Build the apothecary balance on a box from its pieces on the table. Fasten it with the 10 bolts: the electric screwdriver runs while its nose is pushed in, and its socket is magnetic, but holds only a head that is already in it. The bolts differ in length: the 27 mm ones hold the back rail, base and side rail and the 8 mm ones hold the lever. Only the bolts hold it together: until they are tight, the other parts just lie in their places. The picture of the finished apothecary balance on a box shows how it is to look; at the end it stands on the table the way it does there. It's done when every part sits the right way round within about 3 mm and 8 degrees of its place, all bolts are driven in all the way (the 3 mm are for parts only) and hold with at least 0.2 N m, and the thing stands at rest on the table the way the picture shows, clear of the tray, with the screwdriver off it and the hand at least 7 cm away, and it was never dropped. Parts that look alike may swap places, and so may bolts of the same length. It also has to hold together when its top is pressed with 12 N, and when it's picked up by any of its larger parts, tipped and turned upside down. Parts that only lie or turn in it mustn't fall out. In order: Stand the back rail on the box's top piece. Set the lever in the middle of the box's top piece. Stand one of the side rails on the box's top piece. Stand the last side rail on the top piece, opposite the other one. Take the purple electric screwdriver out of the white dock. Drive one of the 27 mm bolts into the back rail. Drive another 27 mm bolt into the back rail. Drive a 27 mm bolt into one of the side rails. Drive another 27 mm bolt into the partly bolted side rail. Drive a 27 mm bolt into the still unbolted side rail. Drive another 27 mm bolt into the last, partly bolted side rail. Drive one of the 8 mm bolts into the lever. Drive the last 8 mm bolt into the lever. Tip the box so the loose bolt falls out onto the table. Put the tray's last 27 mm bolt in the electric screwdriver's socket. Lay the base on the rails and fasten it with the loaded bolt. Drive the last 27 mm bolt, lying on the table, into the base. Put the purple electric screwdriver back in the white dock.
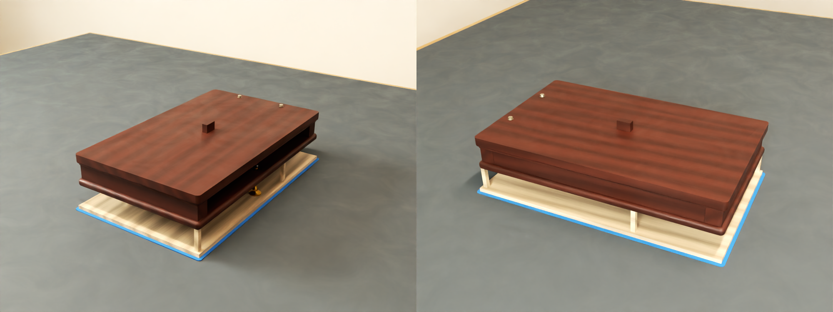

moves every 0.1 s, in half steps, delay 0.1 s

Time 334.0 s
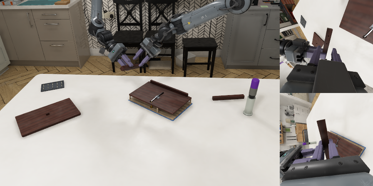C532 R482640532559558444433574506019e434562635 L491637541435576503563556446038e596554501

L492508501500502500500
L489516500
L485522499
L483522500
L484520502
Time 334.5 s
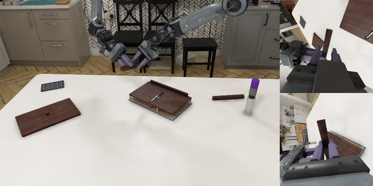C532 R482640532559558444433574506019e434562635 L488641541435576504562556445038e593556502

L486516501
L487512501
L492506501500502500500
L498504501
L500502500
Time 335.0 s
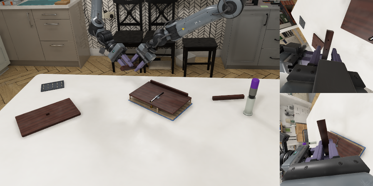C532 R482640532559558444433574506019e434562635 L484645541435576505562556445038e590559503

hold
L500500500500500500462
hold
L500500500
hold
hold
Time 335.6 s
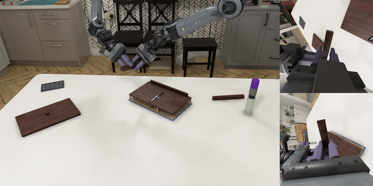C532 R482640532559558444433574506019e434562635 L484645541435576505561556445020e590559503

hold
hold
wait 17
R498500501500498500523
hold
hold
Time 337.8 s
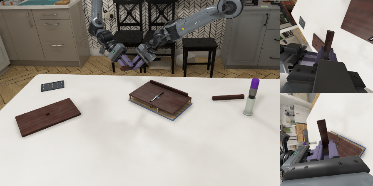C532 R482641531559558443433574506019e434562635 L484645541435576504562556445018e590559503

R499498503
hold
hold
hold
R494496507
R487490511
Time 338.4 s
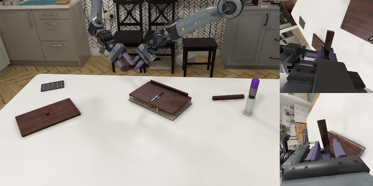C532 R482640532559558444433574506042e434562635 L485645541435576505562556445018e590559503

R477484518 L502500499
R472478522 L507502497499500498500
R470476527 L523510493499500492500
R472478528 L542520488499500486500
R481484522e494486524 L564530482496502480500
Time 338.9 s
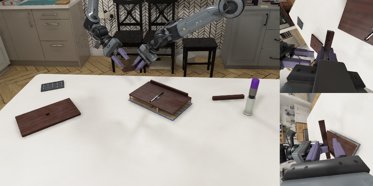C532 R475635538559558444433574506042e430558641 L488646540438579504564553444018e591558502

R487488516 L577536478497504475500
R489492515 L589542474498504473500
R489494515 L591544473495502472500
R491494514 L591544473495502472500
R489494515 L587544470497504471500
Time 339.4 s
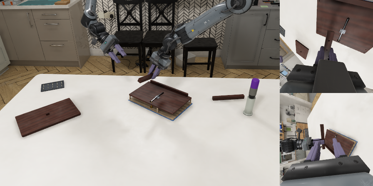C532 R471632543559558444433574506042e428554646 L511657533459591503573535441018e596553497

R488494513 L586542469497504471500
R491494514 L587538470495504472500
R491496514 L589536476495504472500
R488496513 L587536475497502471500
R488496513 L580532475496502474500e506496500
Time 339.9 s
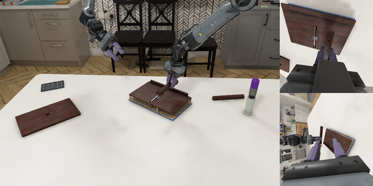C532 R468631547559558444433574506042e426552649 L535668525485599500577512438018e598549492

R492498512 L571526479498502477500
R497498508 L555518487498502484500
R496498501 L532512490498502490500
R496500501 L513506495
R498500501
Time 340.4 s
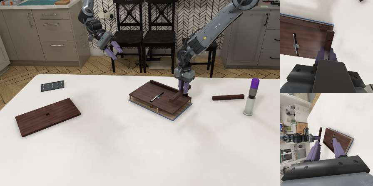C532 R466630549559558444433574506042e425550651 L550674521501600498577498436018e599549492

L500500500
hold
hold
L500500500
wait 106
L500504500
L502512499
L503520501
L503530501
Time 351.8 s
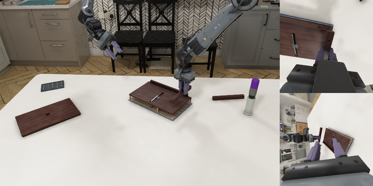C532 R466630549559558444433574506042e425550651 L550675521501600498577498436018e598549492

L504536500499500498500
L504538499
L502534499
L502528499
L500520500
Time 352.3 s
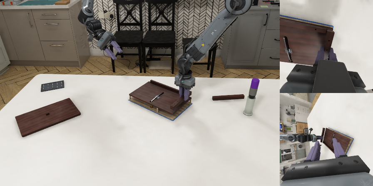C532 R466630549559558444433574506042e425550651 L551685521502600498577498436018e594554496

L501512502
L501506502
L500502500
hold
hold
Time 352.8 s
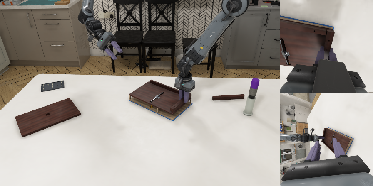C532 R466630549559558444433574506042e425550651 L551688521502600498577498436018e592556498

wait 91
L498502501
L496504501
L497506503
L499506503
L500504500
hold
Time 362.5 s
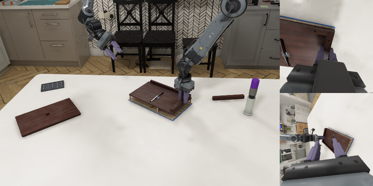C532 R466630549559558444433574506042e425550651 L551689522502600498577498436018e591557498

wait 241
L500502500500500500520
hold
hold
hold
hold
hold
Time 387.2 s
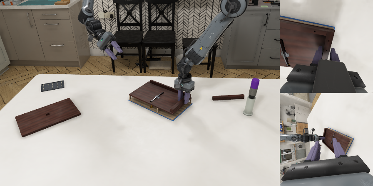C532 R466630549559558444433574506042e425550651 L551690521502600498577498436036e591557498

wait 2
L500496500
L500488500
L501476497
L500466496500502500500
L495464493500506500500
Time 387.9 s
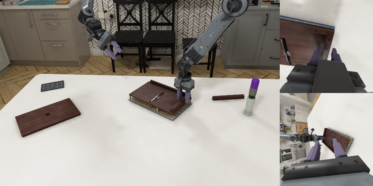C532 R466630549559558444433574506042e425550651 L551687521502600498577498436038e593555497

L489466487500510500500
L481474478500518500504
L474486467500524500500e495494476
L470494462500528500500
L470498460500532500500
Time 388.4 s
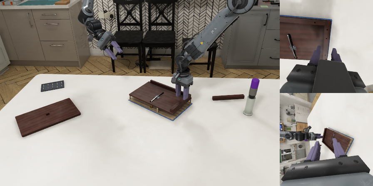C532 R466630549559558444433574505042e425550651 L547679516501600498568498427042e594552490

L470500456500534500500
L468502457500534500500
L467502459500534500500
L469500458502532499500
L473500457502530499500
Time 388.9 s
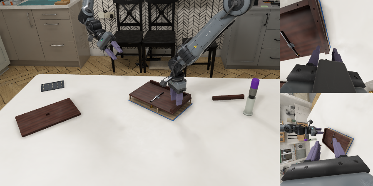C532 R466630549559558444433574506042e425550651 L538679505501600497541497409042e588552482

L474500461500528500500
L476502473501522502500
L485502482501514502500
L494502490500508500500
hold
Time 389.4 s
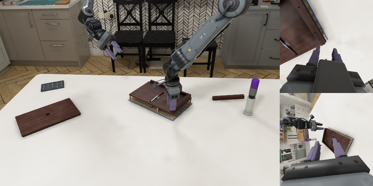C532 R466630549559558444433574506042e425550651 L531679496499600498519498402042e582553477

L498500501
hold
hold
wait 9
B494501499
B484501497
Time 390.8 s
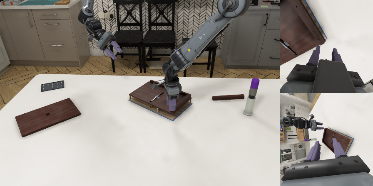C532 R466630549559558444433574506042e425550651 L531679495500600498518498402042e582553476

B474502495
B465503494
B456504492
B449505490
B443506489
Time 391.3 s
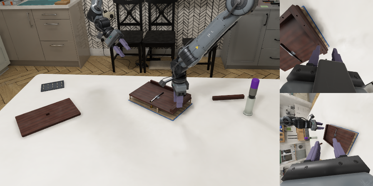C532 R479630558558558443433574507042e440550661 L542679503500600498516498401042e593553483

B439506489
B436506488
B434507488
B434507488
B436506488
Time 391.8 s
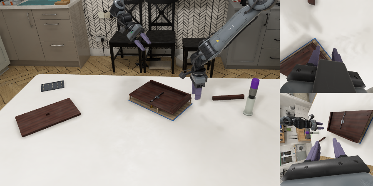C532 R508630577556558440434574510042e474550682 L569679520500600498511498401042e619553497

B440506489
B445505490
B451505491
B458504492
B466503494
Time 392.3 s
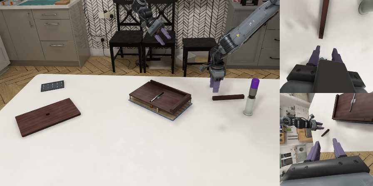C532 R537630594553558438434574513042e507550700 L596679534500600498507498400042e644553510

B476502496
B486501497
hold
hold
hold
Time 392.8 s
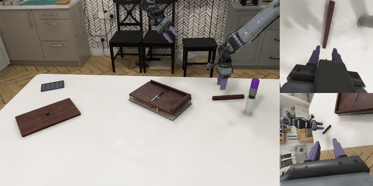C532 R547630600552558437434574514042e519550707 L605679539499600498506498400042e653553514

hold
hold
hold
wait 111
L507504502
L516510502
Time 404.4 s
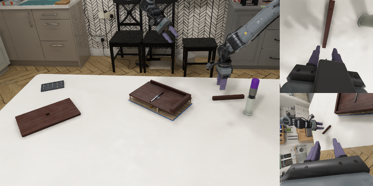C532 R547630600552558437434574514042e518550706 L604679539499600498506498400042e653553514

L532520505
L542526507
L547532510
L542536509
L531536507
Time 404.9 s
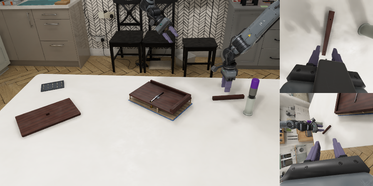C532 R547630600552558437434574514042e518550706 L613685540500600498506498400042e654553516

L521532505
L511524500
L503516501
L500508500
hold
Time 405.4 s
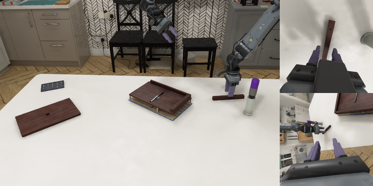C532 R547630600552558437434574514042e518550706 L618693541499600498506498400042e653557520

hold
hold
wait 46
L500504500
L497508499
L498516501
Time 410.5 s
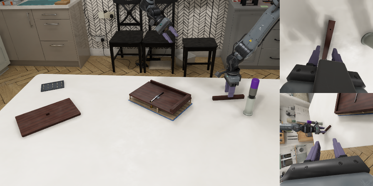C532 R547630600552558437434574514042e518550706 L618694541500600498506498400042e652557521

L500522500
L502524499
L500522500
L500518500
L498510501
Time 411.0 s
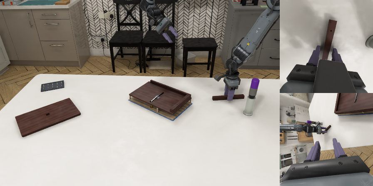C532 R547630600552558437434574514042e518550706 L618700541500600498506498400042e648561524

L500504500
hold
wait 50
L499500498500500500460
L500500500500500500460
L500500500500498500460
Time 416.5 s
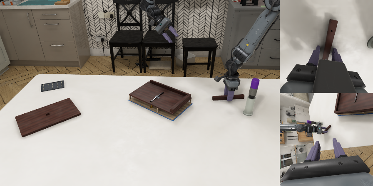C532 R547630600552558437434574514042e518550706 L618701541499600498506498400042e647562525

L500500500500500500462
hold
hold
hold
L502496499
L502488499
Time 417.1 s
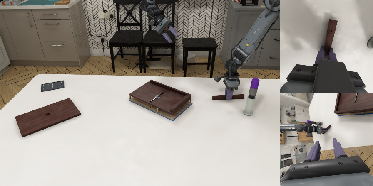C532 R547630600552558437434574514042e518550706 L618701541500600498506498400017e647562525

L502478499
L500466500
L498456501500498500500
L496450500
L484450502500494500500
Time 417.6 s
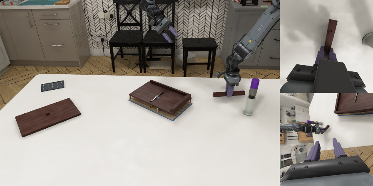C532 R547630600552558437434574514042e518550706 L618693541500600498506498400017e652557520

L466456507500486500500e515486490
L447468512500480500500
L432478518500476500500
L419486519500470500500
L414490521500468500500
